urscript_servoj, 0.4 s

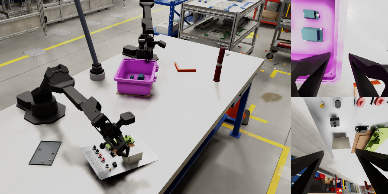R joints -16 45 49 27 82 -85, 632 -533 90, 19 42 -89, -92 40 0, 66. L joints 52 -7 120 0 67 79, 242 238 110, -1 1 -100, -45 89 1, 38. Camera 1162 -1195 852, -47 72 -52, 83 56 3
servoj([-0.2711, 0.7923, 0.8610, 0.4745, 1.4313, -1.4865]) # right
rq_move(0) # right
servoj([0.9066, -0.1217, 2.1027, -0.0017, 1.1723, 1.3786]) # left
rq_move(110) # left

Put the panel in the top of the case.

servoj([-0.2462, 0.7983, 0.9208, 0.4783, 1.3611, -1.5011]) # right
servoj([0.9066, -0.1544, 2.0243, -0.0038, 1.2752, 1.3739]) # left
